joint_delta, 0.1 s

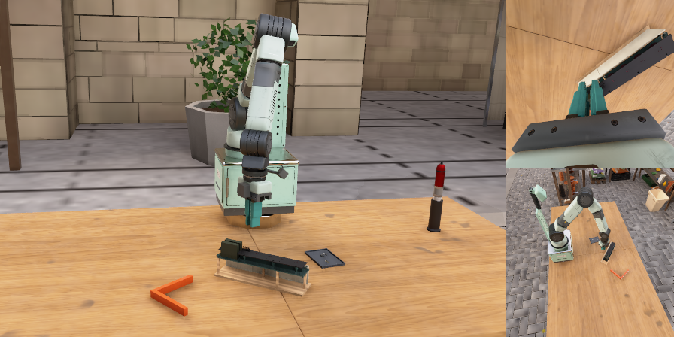R joints -5 37 -16 122 24 23 35, 398 -90 146, 2 -1 -100, 91 42 1, 10. Camera 1820 -398 693, -94 20 -26, 20 98 3

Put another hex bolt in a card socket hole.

R448495493522464451487500
